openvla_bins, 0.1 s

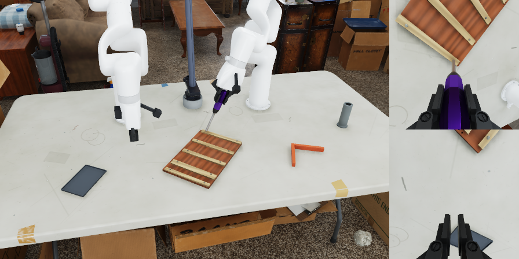R -225 17 1238, 0 82 57, 18 56 -81, 10. L 113 -135 1406, -35 84 42, -91 -20 -36, 27. Camera 861, 0 -83 -56

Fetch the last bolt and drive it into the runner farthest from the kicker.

128 128 128 128 128 128 29 129 121 123 128 128 128 4
